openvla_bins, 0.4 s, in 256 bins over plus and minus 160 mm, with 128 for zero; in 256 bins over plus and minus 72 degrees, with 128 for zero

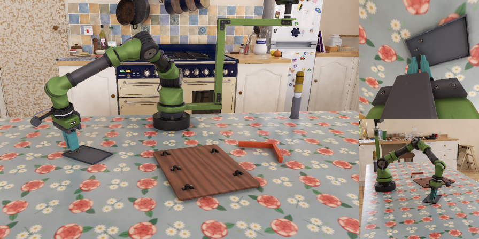R -373 89 1017, 4 86 51, 76 30 -57, 12. Camera 433, 1 -95 -31

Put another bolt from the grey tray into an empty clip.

127 134 128 128 128 128 33
